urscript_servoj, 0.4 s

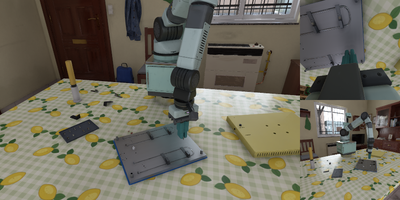R joints -35 52 -21 115 49 22 118, 400 100 822, 0 0 -100, -60 80 0, 5. Camera 1001 154 1282, -85 -25 -46, -26 96 -4
servoj([-0.6120, 0.9062, -0.3650, 2.0158, 0.8471, 0.3782, 2.0627])
rq_move(243)

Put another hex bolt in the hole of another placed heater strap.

servoj([-0.6292, 0.9845, -0.4023, 1.8778, 0.8249, 0.4511, 2.1206])
rq_move(255)
